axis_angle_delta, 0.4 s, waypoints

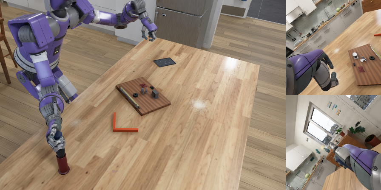R 559 -545 972, 100 -3 1, -3 -100 1, 0, tips 64 95 80, 22 56 86, 5 53 86, -12 54 87. L 513 289 1038, 0 0 -100, -98 18 0, 5, tips 18 -32 106, 18 -61 108, 6 -44 74, -10 -40 66. Base. Camera 1029 -1034 1717, -29 73 -62, 91 42 8

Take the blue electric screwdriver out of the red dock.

right position: 0.2 -0.4 0.0; rotation: 0.59 0.62 0.53 0.2; thumb: 0.0 0.0 0.0; index: 0.0 -0.2 -0.3; middle: 0.0 -0.1 -0.3; ring: 0.0 -0.2 -0.2
left position: 0.0 0.0 0.0; gripper: 0.6; thumb: 0.0 0.0 0.0; index: 0.0 0.0 0.0; middle: 0.0 0.0 0.0; ring: 0.0 0.0 0.0
